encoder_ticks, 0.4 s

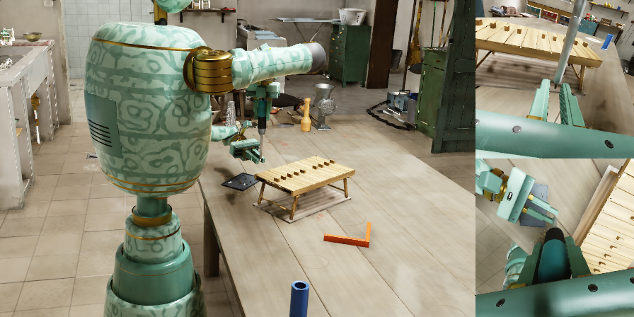R joints 100 17 -99 95 -116 98 14, 449 -31 1032, 0 0 -100, 55 -83 0, 31. L joints 32 0 -16 50 121 -103 109, 452 -21 865, -17 -97 -17, -98 18 0, 16. Torso joints 381. Base. Camera -816 -1275 1507, 64 69 -34, 74 -67 2
3183,2236,917,3126,725,3164,2210,31,2416,2052,1864,2620,3426,872,3293,16,381,0,0,2048

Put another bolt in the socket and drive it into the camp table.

3187,2236,920,3124,729,3169,2208,0,2415,2052,1864,2621,3426,871,3293,15,381,0,0,2048
